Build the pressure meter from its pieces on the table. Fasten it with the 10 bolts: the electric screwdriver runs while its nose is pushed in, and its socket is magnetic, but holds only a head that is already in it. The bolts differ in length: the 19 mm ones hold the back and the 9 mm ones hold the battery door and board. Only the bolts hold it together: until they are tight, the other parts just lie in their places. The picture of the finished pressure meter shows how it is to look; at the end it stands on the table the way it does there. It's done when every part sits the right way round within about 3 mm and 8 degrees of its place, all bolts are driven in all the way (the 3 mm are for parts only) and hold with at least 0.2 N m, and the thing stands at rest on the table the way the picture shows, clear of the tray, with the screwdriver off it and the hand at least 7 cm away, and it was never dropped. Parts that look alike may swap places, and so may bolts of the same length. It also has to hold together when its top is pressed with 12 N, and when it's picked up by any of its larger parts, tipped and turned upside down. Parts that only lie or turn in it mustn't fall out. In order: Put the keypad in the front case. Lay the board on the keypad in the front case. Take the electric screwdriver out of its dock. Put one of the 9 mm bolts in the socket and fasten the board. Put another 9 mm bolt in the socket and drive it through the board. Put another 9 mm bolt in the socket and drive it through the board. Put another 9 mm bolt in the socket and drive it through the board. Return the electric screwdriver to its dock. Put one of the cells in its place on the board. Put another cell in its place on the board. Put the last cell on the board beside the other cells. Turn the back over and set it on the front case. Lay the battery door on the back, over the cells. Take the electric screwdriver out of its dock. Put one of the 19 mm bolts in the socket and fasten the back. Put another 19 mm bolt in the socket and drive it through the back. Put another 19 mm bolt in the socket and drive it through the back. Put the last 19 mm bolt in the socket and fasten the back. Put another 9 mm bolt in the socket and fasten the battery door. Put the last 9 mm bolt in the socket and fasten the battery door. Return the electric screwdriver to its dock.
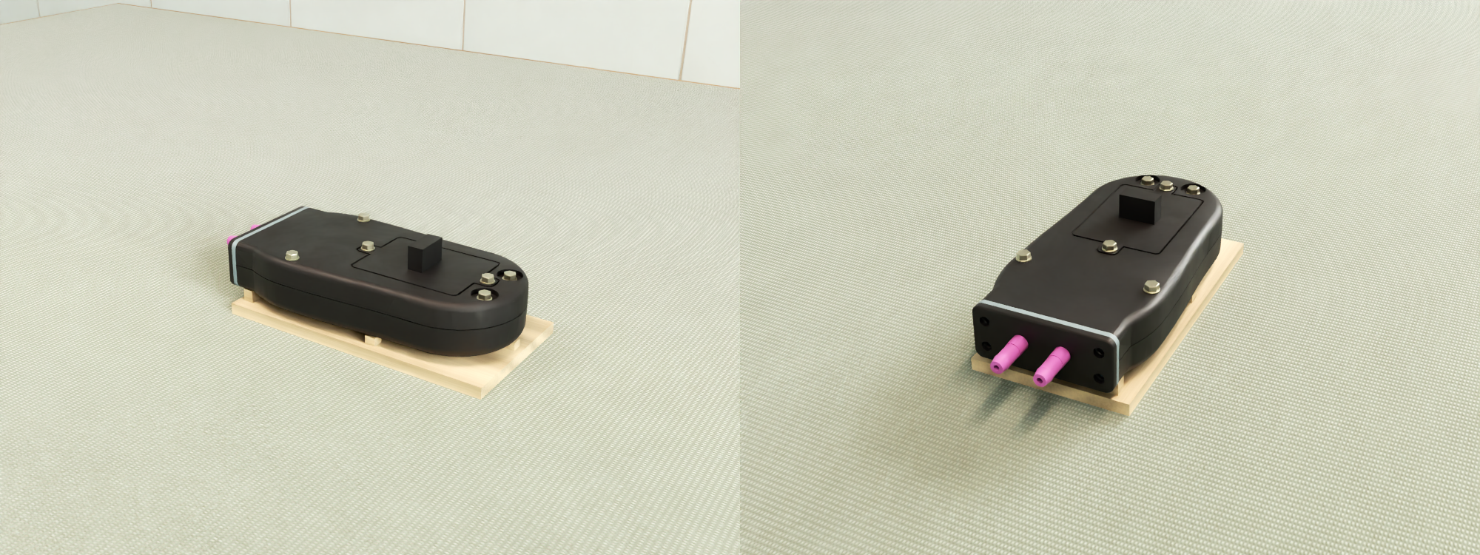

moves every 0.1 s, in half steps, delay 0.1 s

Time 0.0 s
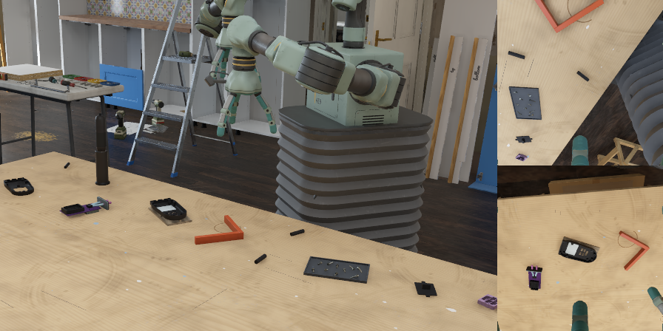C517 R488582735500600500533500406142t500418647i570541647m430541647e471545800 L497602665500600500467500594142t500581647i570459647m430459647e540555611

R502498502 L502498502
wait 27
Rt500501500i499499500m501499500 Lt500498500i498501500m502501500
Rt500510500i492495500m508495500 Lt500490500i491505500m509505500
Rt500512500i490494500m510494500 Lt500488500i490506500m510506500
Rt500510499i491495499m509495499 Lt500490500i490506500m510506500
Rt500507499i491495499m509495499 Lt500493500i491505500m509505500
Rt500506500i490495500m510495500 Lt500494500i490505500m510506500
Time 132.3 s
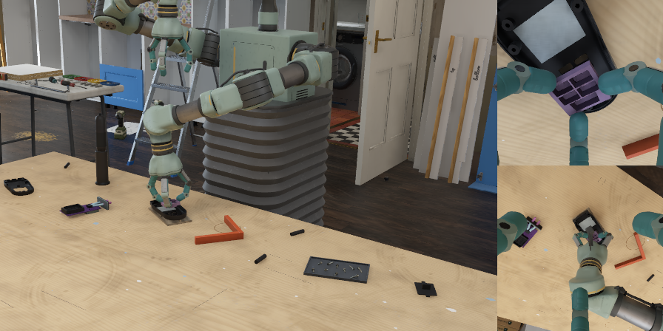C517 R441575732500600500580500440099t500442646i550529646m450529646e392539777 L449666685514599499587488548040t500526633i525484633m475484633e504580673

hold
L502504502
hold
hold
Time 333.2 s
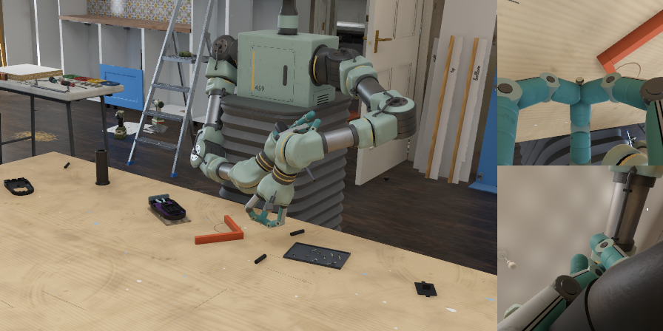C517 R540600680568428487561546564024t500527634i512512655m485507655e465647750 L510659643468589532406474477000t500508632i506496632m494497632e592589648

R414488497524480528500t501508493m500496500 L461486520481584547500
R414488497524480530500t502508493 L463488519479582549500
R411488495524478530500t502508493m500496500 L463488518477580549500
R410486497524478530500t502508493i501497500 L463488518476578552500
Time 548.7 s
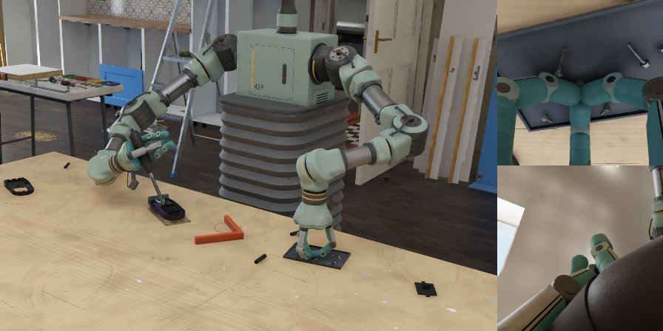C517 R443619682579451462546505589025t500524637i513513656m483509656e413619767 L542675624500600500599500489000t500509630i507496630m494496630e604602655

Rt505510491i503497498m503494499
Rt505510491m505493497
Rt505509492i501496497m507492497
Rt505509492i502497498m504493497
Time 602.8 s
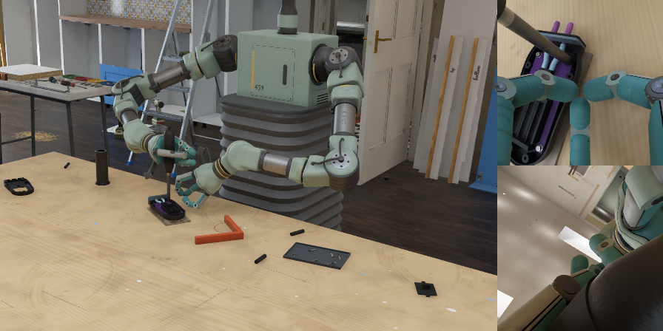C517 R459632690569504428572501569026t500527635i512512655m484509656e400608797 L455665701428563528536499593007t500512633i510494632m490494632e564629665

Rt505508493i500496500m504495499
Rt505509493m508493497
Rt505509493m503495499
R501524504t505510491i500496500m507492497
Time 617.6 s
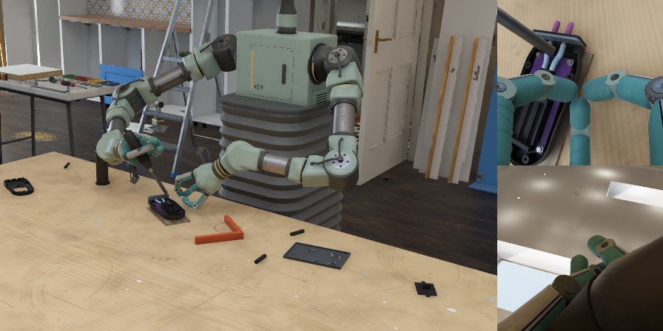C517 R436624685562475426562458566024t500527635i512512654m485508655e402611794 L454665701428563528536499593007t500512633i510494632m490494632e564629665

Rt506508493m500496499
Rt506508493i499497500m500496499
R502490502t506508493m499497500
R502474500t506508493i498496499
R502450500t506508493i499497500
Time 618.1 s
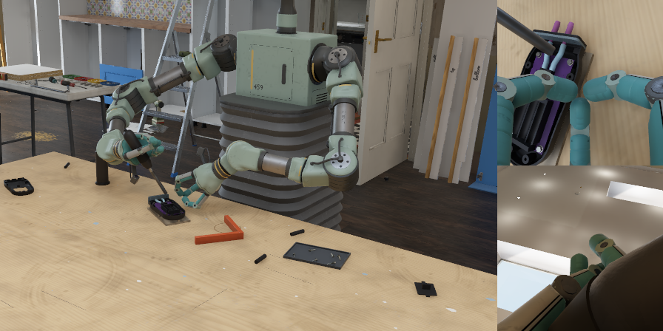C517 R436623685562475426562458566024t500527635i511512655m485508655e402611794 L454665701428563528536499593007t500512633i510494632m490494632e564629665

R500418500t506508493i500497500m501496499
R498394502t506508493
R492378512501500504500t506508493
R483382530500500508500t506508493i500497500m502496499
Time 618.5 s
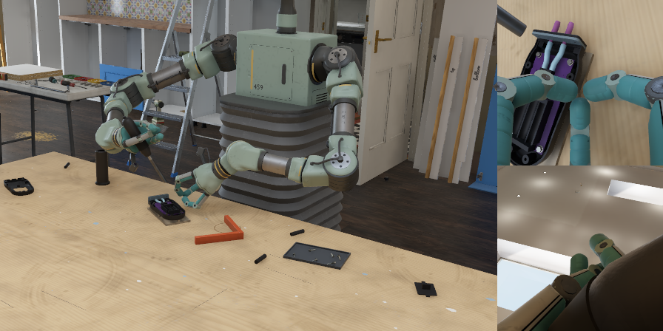C517 R435608686563476426562458566024t500527635i512512655m486507654e399605797 L454665701428563528536499593007t500512633i510494632m490494632e564629665

R463412560499502516500t506508493
R444448590496504523500t506508493
R432478611495506527500t506508493i500497500
R426490623494506530500t506508493i499496499e500446606
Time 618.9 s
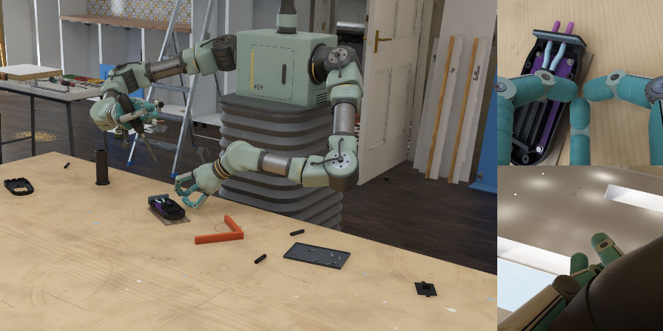C517 R428600696563480425567465566025t500527635i514513656m487506654e396595809 L454665701428563528536499593007t500512633i510494632m490494632e564629665

R425494625494506530500t506508493
R425492625496506531500t506508493m500497500
R424494623496504531500t506508493
R426494621496504531500t506508493m499497500
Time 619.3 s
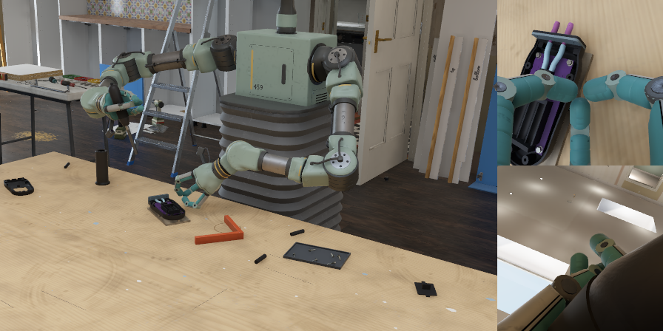C517 R416599715563488423574478564024t500527635i512512655m486507655e398586825 L454665701428563528536499593007t500512633i510494632m490494632e564629665

R425494619494502532500t506508493m498498501
R425494615496502529500t506508493
R431492607496502529500t506508493m499498500
R440492597497502525500t506508493m499498500
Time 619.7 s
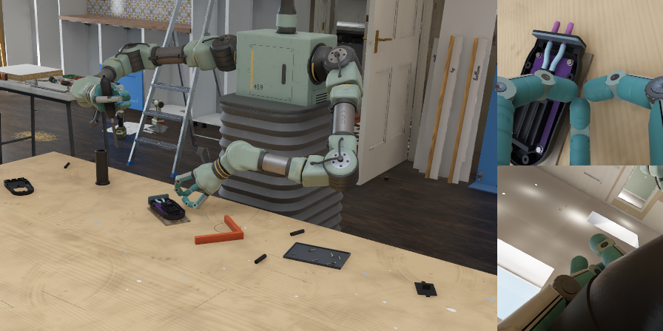C517 R403599735563496422578493563027t500527635i512512655m482510657e401580837 L454665701428563528536499593007t500512633i510494632m490494632e564629665

R454492576498500521500t506508493m502496499
R466492556499500515500t506508493
R481494530t506508493m501496499
R492496514499500506500t506508493i501498500m500496499
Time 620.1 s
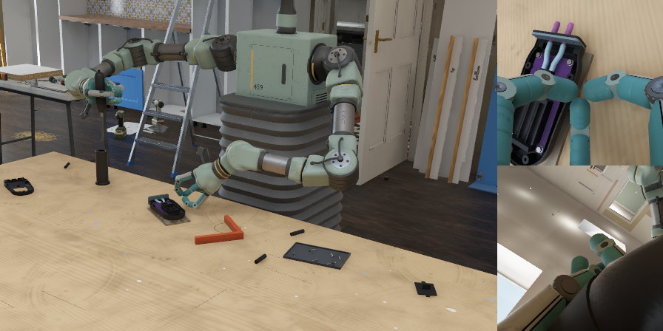C517 R397599743562500422578499562027t500527635i512512655m483510656e403577841 L454665701428563528536499593007t500512633i510494632m490494632e565629665

R499496504t506508493m501495499
Rt506508493m502495499
Rt506508493m502495499
Rt506508493
Rt506508493
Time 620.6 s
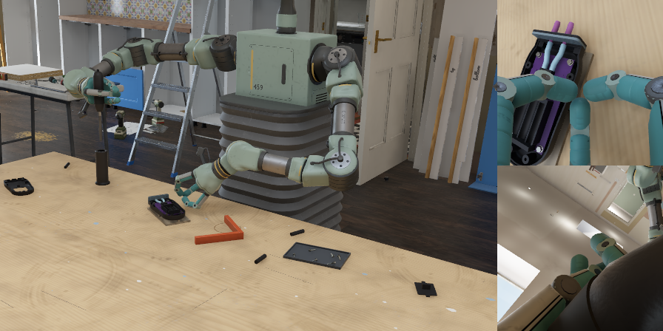C517 R397599743562500422578501562025t500527635i513512655m485508655e403577841 L454665701428563528536499593007t500512633i510494632m490494632e565629665

R504498501t506508493i500497500
R504514501t506508493
R504534501t506508493
R504558501t506508493i499497500
R502574502t506508493
R502586502t506508493
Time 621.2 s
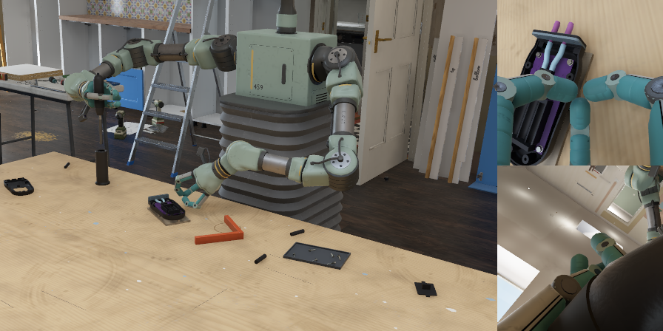C517 R397605743563500422578501563026t500527635i514513656m485508655e403580840 L454665701428563528536499593007t500512633i510494632m490494632e565629665

R504590501t506508493m500496500
R506584501t506508493e489536465
R506574499t506508493i498496499
R504558499t506508493m500496500
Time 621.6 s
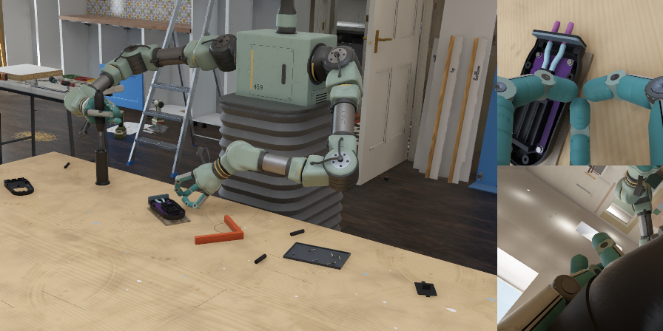C517 R397620743563499422578500563027t500527635i514513656m484509656e402585835 L454665701428563528536499593007t500512633i510494632m490494632e565629665

R504544499t506508493m501495499
R502536500t506508493m503495498
R502530500t506508493m507492497
R504528499t506508493m507492497
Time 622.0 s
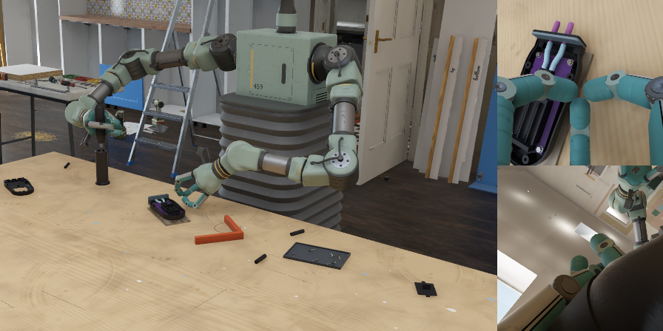C517 R397626743563500422578501563025t500527635i513513655m485508656e401589833 L454665701428563528536499593007t500512633i510494632m490494632e565629665

R504526499t506509493m499496499
R504526499t506509493
R504526499t506509492m496498499
R502518502t506510490m497497499
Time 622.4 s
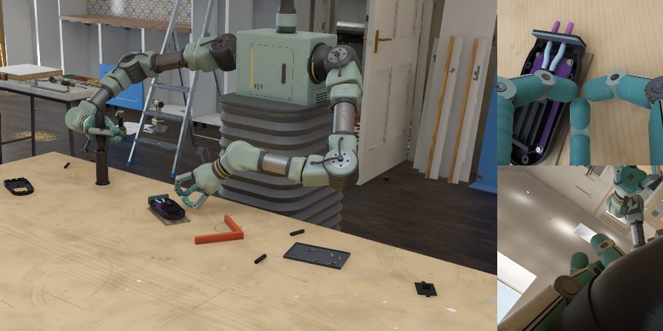C517 R397631743563500422578501563022t500524638i512513655m487507655e401591831 L454665701428563528536499593007t500512633i510494632m490494632e565629665

Rt506510491i500496499m497497499
Rt506510492m497497498
R504498499t506508493m496498498
Rt506509492i499496499
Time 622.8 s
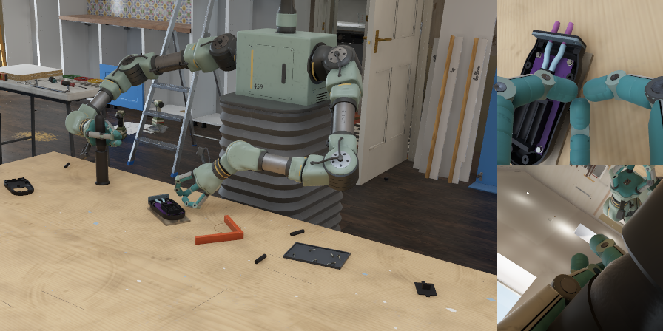C517 R397633743563500422578500563023t500526636i512512655m486507655e401592830 L454665701428563528536499593007t500512633i510494632m490494632e565629665

Rt506509492i499495499
Rt506508493i499495499m492501501
Rt506508493i499496500m497498500
R502496500500500500500t500505497i502502502m501501502
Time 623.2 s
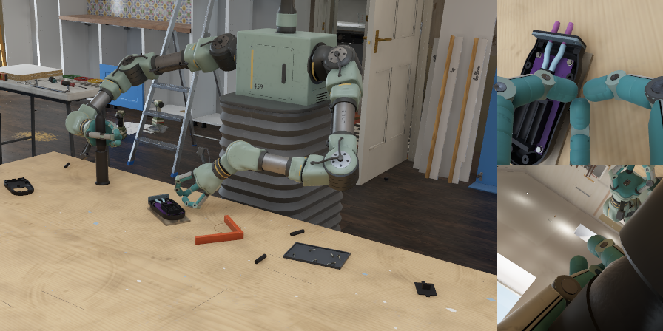C517 R397633743562500422578500562025t500527634i510510654m482508654e401592830 L454665701428563528536499593007t500512633i510494632m490494632e565629665

Rt500496503i509505502m496504502
Rt500469516i519509502m481512502
R504496499t500439518i541520496m461522497
Rt500412508i548523492m460523494
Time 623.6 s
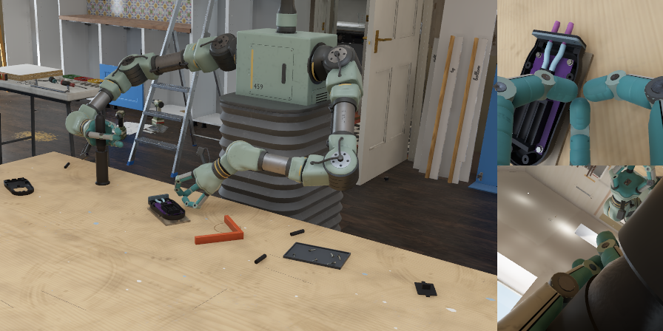C517 R397633743562500422578500562029t500506648i522518657m471516657e401592830 L454665701428563528536499593007t500512633i510494632m490494632e565629665

Rt500430496i540519490m465520490
Ri526512490m480511492
Rt500487495i516507491m489507495
Rt500491496i512505492
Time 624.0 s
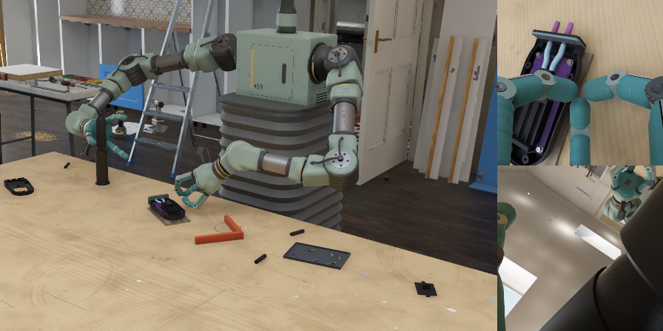C517 R397633743562500422578500562139t500425649i567540648m431539648e401592830 L454665701428563528536499593007t500512633i510494632m490494632e565629665

Ri505502497
Ri501500500
R499496504i498499502
R491496516
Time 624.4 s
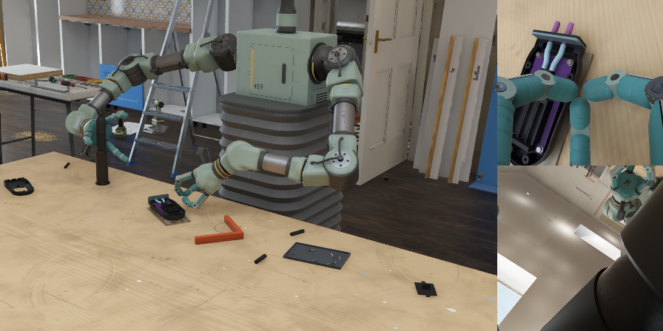C517 R397633743562500422578500562142t500419647i573542645m429541647e401592830 L454665701428563528536499593007t500512633i510494632m490494632e565629665

R476496533
R461496552
R446496570
R437496582
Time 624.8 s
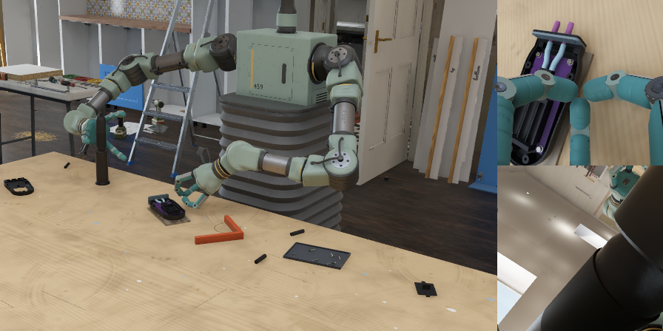C517 R392633749562500422578500562142t500418646i571541647m429541647e401592831 L454665701428563528536499593007t500512633i510494632m490494632e565629665

R434496588
R439496585
R448496576
R459498559
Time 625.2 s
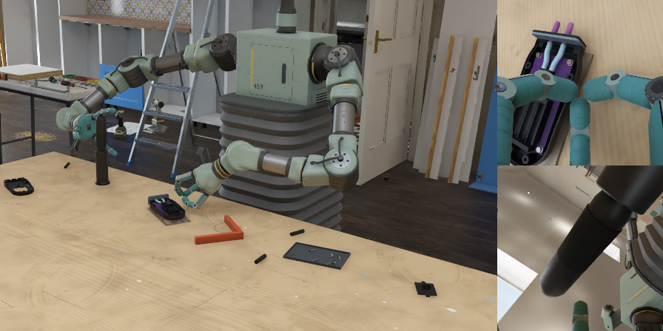C517 R382633761562500422578500562142t500418646i571541647m429541647e401595829 L454665701428563528536499593007t500512633i510494632m490494632e565629665

R471498540
R484498522
hold
hold
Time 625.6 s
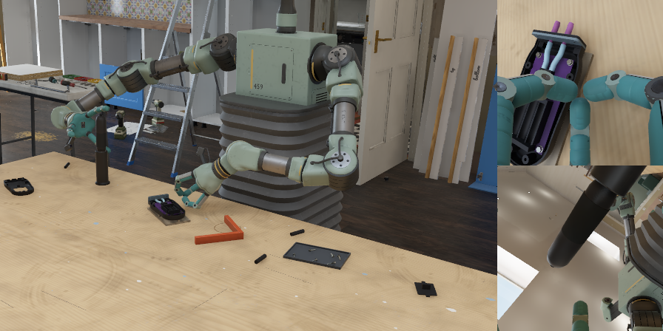C517 R377634767562500422578500562142t500418646i571541647m429541647e401598825 L454665701428563528536499593007t500512633i510494632m490494632e565629665

hold
hold
R506496501
hold
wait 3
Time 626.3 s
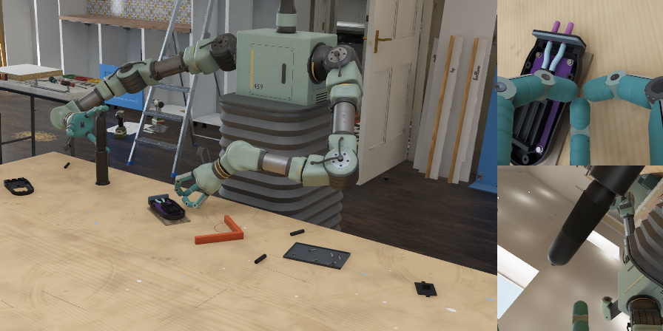C517 R377634768562500422578500562142t500418646i571541647m429541647e401598825 L454665701428563528536499593007t500512633i510494632m490494632e565629665

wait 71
L502488500
L502470500
L507448493507492496500
L517428480518480488500
L526416468532466477500t500501500i501499500m499499500
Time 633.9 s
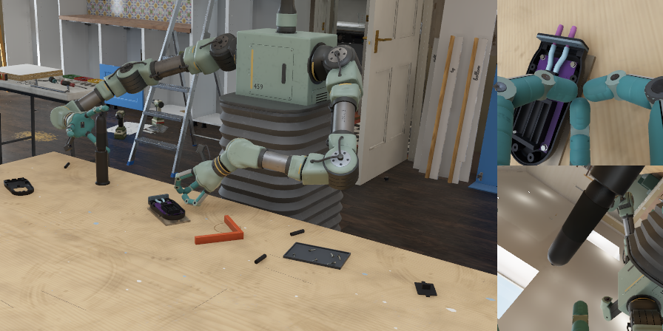C517 R377634768562500422578500562142t500418646i571541647m429541647e401598825 L455661701428563528534498594007t500512633i510494632m490494632e564627663

L536410456543454469500
L541410451550446464500t500501500i502499500m498499500
L545408446552440463500t500501500e506462470
Re496500493 L546410444554438463500
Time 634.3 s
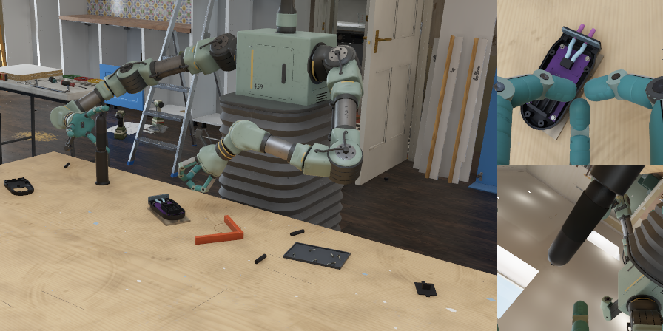C517 R377634768562500422578500562142t500418646i571541647m429541647e401598825 L460648694432568526509473596010t500513633i511493633m489493632e566620658

L546410444552436463500
L548410444550434464500t500501500
L548412442548434462500
L548412444548432464500t500501500i501499500m499499500
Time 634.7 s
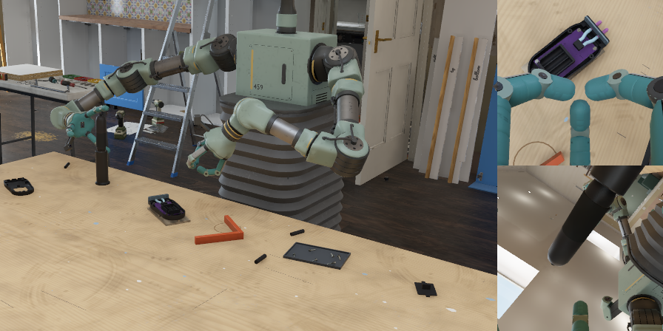C517 R377634768562500422578500562142t500418646i571541647m429541647e401597825 L466635685437574523471450582011t500514633i512493633m488493632e568613654

L548410446546432464500
L548408446544430465500t500501500i501499500
L548408446542428465500
L548408446542428465500t500501500i501500500m499500500
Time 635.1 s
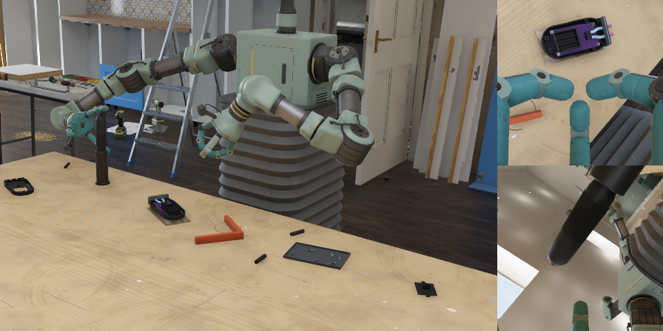C517 R377634768562500422578500562142t500418646i571541647m429541647e401597825 L474621677444580521436442551014t500515633i513492633m487492632e568604650

L548410444541426468500e498436478
L550410443539426468500t500501500i501499500
L548412444537424468500
L548410446535422469500t500501500i501499500m499499500
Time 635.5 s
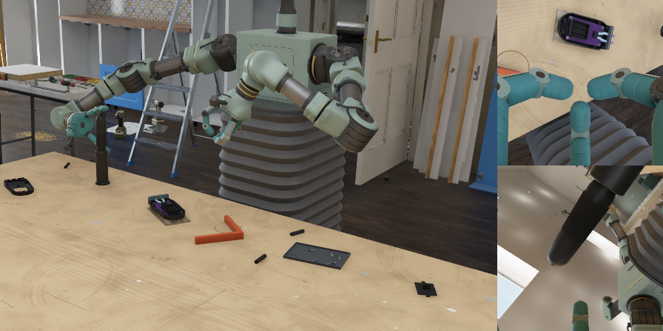C517 R377634768562500422578500562142t500418646i571541647m429541647e401597825 L481608668451585518415449509015t500516633i514492633m486492632e569594646

L546410446533422469500
L548422452531420470500t500501500i501500500m499499500
L551442457531420471500
L553480467529420472500t500501500i501500500m499499500e514478497
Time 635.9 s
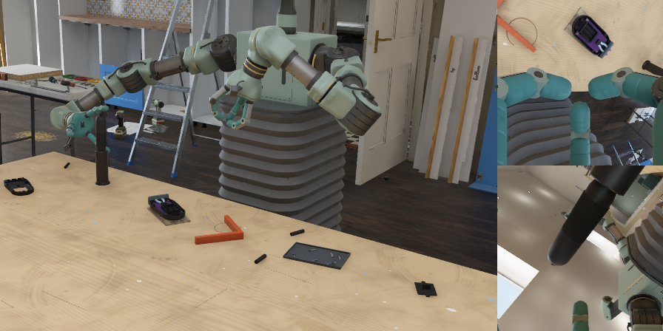C517 R377634768562500422578500562142t500418646i571541647m429541647e400597825 L488596660458590515413465465018t500517633i515491633m485491632e570582644

L555522479527418472500
L557560489523418473500t500501500i501499500m499500500
L558582497523418473500m499500500
L559592501521418473500t500501500i501499500
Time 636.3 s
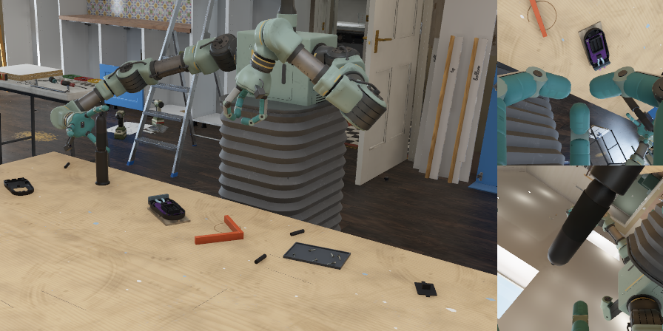C517 R377634768562500422578500562142t500418646i571541647m429541647e401597825 L497601656467594511437487424020t500518633i516491633m484491632e574585645

L562594502522416475500e551546512
L562596502518414476500
L564596502516414477500e558538515
L564594504514414477500t500501500i501500500m499499500
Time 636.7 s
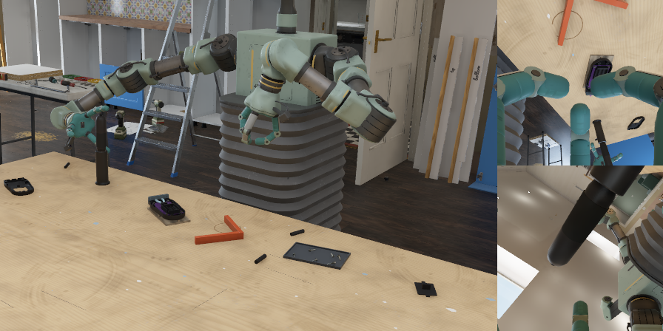C517 R377634768562500422578500562142t500418646i571541647m429541647e401597825 L506616656475596508476502403021t500519633i516490633m484491632e582593647

L562594504512414477500e551538519
L562592504512412479500e551534519
L560594505510412480500
L562594502508412480500e549530521
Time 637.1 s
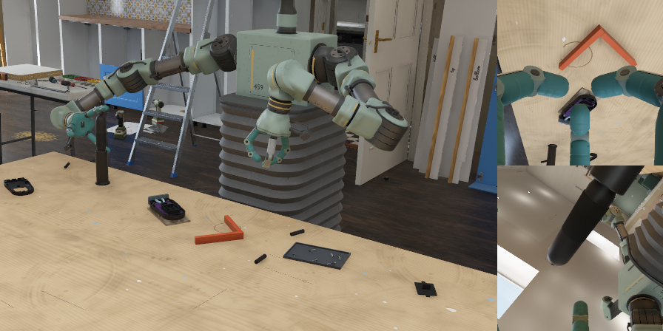C517 R377634768562500422578500562142t500418646i571541647m429541647e400597825 L514628656482598505516508402023t500519633i517490633m483490633e591599650

L559596501506412480500
L559596501502412481500e545524524
L558596505501412484500
L556590505501416484500e539520521
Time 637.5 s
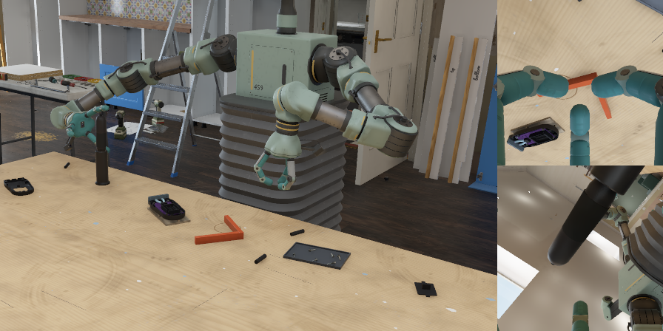C517 R377633768562500422578500562142t500418646i571541647m429541647e400597825 L523643656490600502559508420023t500519633i517490633m483490633e598603653

L554582506501422485500
L545570503500434488500e525516515
L537554503500446490500
L527536501498464492500e511500504
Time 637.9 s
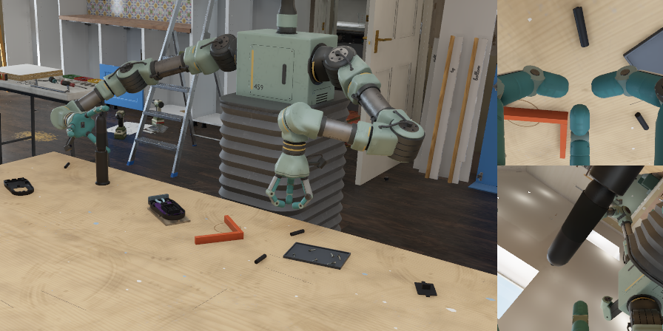C517 R377634768562500422578500562142t500418646i571541647m429541647e400597825 L531656657497600500586502450023t500519633i517490633m483490633e603606656

L516520501499478496500
hold
hold
hold
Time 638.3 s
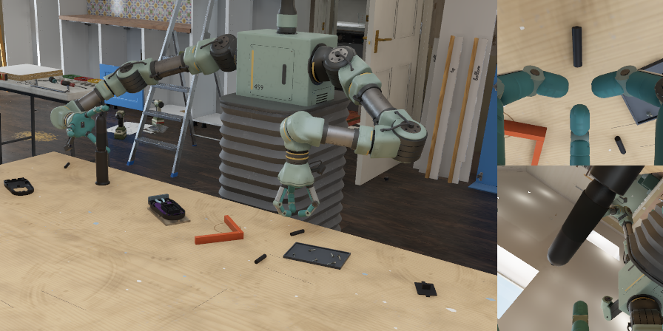C517 R377634768562500422578500562142t500418646i571541647m429541647e400597825 L533660657500600500592500461023t500519633i517490633m483490633e604606657

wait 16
L500512502
L500528502
L499546504
L499554504
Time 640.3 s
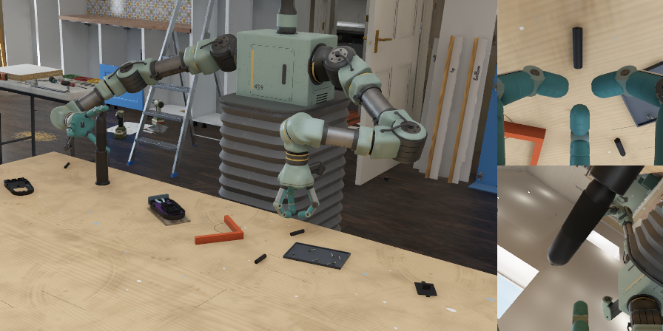C517 R377634768562500422578500562142t500418646i571541647m429541647e400597825 L533663657500600500592500461023t500519633i517490633m483490633e604608657

L499552504
L503544504500498500500
L502536502
L502532502t500497500i497501500m502501500
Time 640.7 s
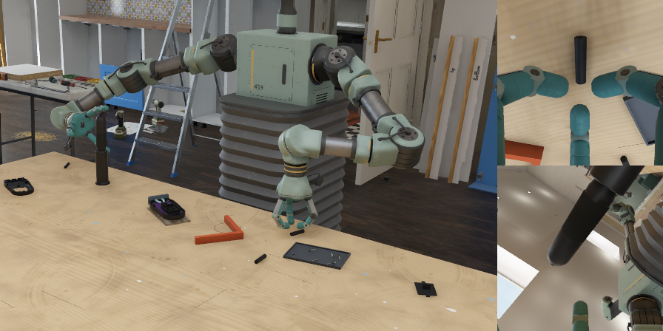C517 R377634768562500422578500562142t500418646i571541647m429541647e400597825 L533670658500600500592500461023t500519633i517490633m483490633e603612659

L502524502t500494500i495502500m504503500
Li495503500
Lt500495500i495503500m504503500
L502500500t500496500i495503500m504502500
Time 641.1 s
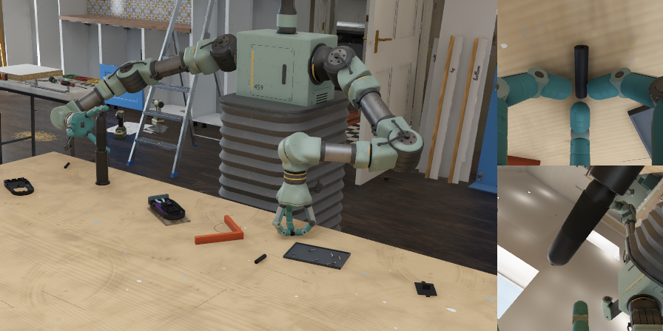C517 R377634768562500422578500562142t500418646i571541647m429541647e400597825 L533674658500600500592500462013t500514633i513493633m486492633e603614660

Lt500500499i499501500m504502500
Lt500501499m505502500
Lm505503500
Lt500497499i496502498m501501499
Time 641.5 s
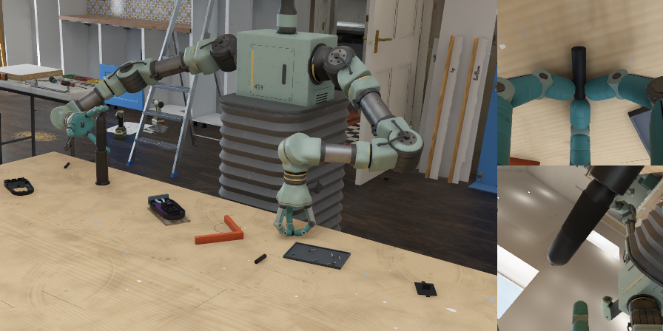C517 R377634768562500422578500562142t500418646i571541647m429541647e400597825 L533674658500600500592500462009t500514633i512493634m491495633e603614660

Lt500496498i494503496m502501497
hold
Li496505496
hold
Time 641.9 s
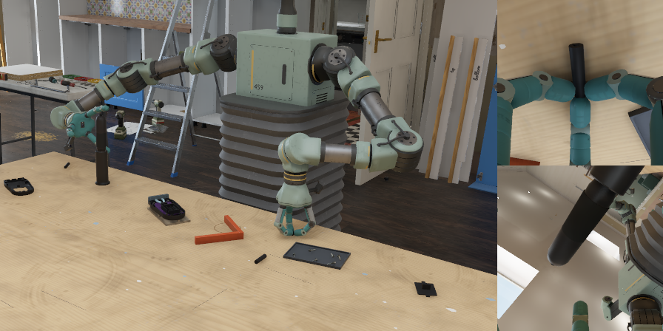C517 R377634768562500422578500562142t500418646i571541647m429541647e400597825 L533674658500600500592500462006t500513633i510492633m493496631e603614660

Li497505497m500499500
hold
hold
Lm500500501
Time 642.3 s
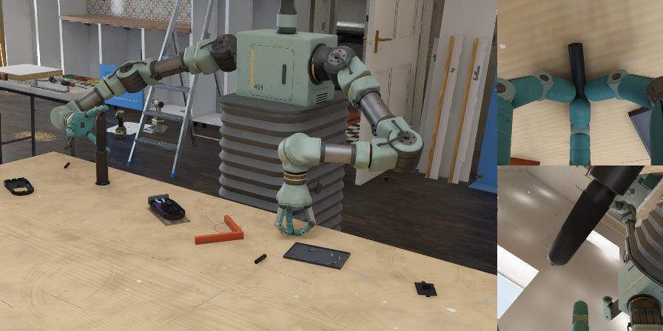C517 R377634768562500422578500562142t500418646i571541647m429541647e400597825 L533674658500600500592500462006t500513633i510493633m493495631e603614660

hold
Lt500496498
L502484502
L502468502i497505497
